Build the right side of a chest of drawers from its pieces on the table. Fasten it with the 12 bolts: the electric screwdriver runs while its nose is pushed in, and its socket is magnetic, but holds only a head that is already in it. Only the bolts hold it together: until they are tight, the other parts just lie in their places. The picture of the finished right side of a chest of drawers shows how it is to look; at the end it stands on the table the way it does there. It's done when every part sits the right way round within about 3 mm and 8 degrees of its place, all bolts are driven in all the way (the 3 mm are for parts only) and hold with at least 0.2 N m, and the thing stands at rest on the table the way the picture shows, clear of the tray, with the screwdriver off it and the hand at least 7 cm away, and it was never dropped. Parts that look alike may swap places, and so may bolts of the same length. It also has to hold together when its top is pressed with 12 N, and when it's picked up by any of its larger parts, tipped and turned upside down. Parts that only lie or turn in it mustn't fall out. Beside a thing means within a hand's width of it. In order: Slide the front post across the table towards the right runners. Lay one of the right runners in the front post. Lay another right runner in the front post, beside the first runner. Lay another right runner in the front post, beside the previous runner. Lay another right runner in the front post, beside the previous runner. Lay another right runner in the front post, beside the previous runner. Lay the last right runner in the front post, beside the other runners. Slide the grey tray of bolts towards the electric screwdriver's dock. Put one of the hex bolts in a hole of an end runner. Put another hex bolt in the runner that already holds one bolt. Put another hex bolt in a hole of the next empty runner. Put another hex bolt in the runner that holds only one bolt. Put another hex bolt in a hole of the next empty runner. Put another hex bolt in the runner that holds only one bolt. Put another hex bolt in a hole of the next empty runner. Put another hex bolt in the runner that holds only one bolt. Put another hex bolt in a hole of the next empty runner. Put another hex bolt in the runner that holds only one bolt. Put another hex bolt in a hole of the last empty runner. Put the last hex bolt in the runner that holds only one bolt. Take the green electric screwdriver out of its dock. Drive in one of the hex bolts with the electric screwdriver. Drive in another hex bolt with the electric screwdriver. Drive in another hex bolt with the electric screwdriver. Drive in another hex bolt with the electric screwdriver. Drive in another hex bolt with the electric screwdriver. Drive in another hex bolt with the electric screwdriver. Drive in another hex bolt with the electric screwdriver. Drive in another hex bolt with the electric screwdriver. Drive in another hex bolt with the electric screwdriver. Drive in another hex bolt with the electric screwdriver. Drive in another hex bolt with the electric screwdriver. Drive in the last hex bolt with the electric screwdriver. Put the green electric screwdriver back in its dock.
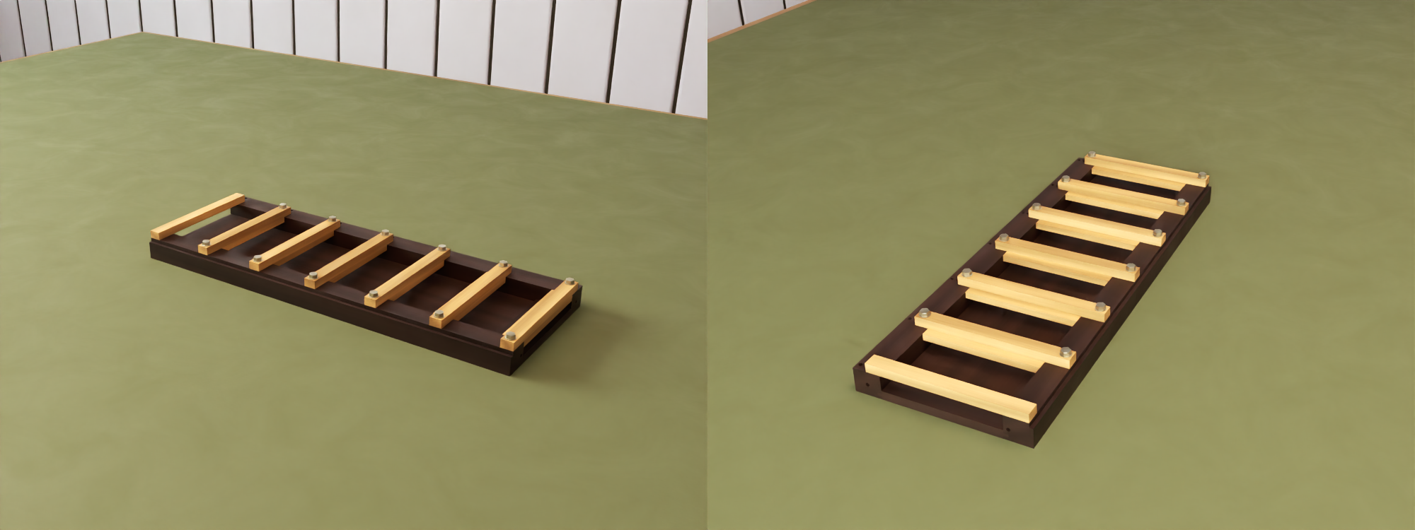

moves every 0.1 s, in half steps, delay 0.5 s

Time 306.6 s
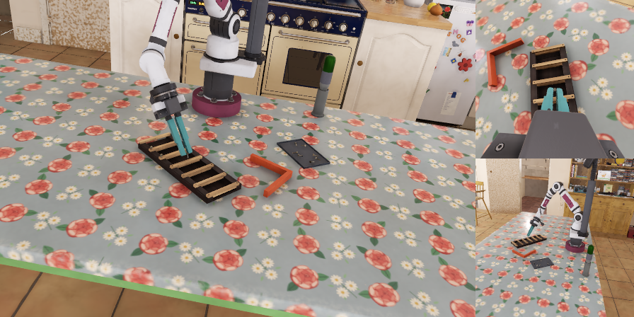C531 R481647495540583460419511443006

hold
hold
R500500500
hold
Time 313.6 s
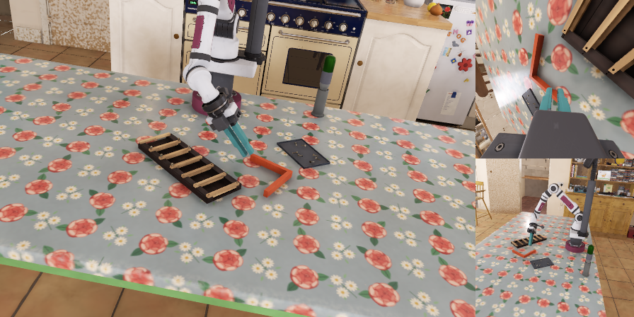C531 R531649509563578498428559538010

R590506527548524504500
R590506527547524505500
R576510523539520507500
R557516519530516506500
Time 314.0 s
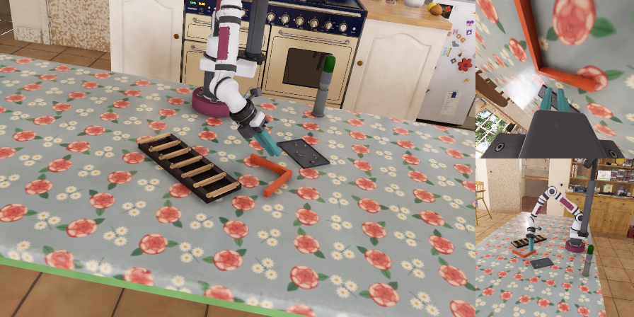C531 R551650514566574514441539571010

R535518512519510503500
R517516504
R504512501
hold
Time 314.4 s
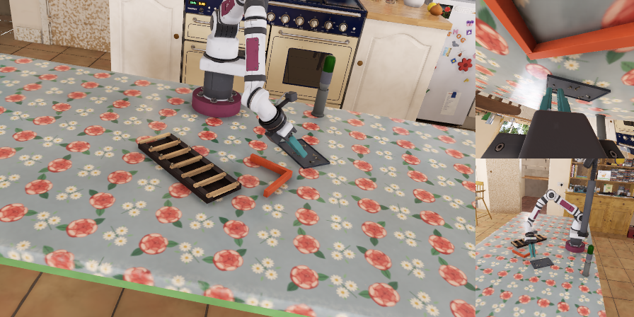C531 R570652520565571528454508588010

hold
hold
hold
hold
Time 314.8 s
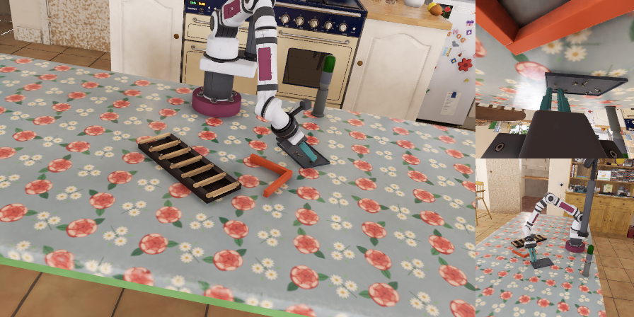C531 R575655522565569531457499590010

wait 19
R502502501
R502506501
R502510501
R503510499
R500510500
R500506500
R500502500500502500497
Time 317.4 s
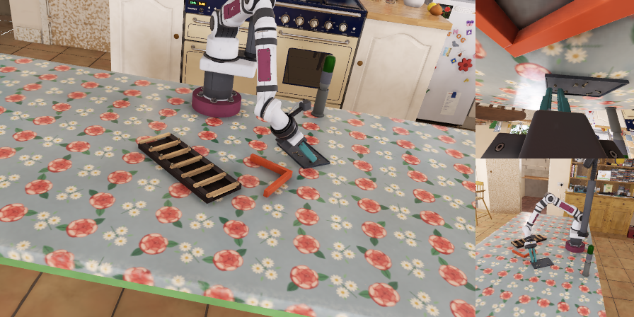C531 R575656522565569531457500590010

hold
hold
R500504500502500501497
hold
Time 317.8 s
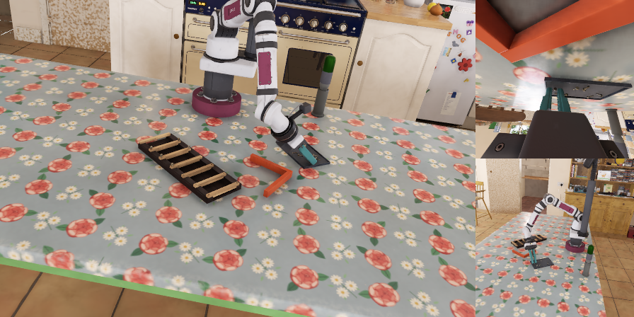C531 R575658522565569531457500590010

hold
hold
hold
hold
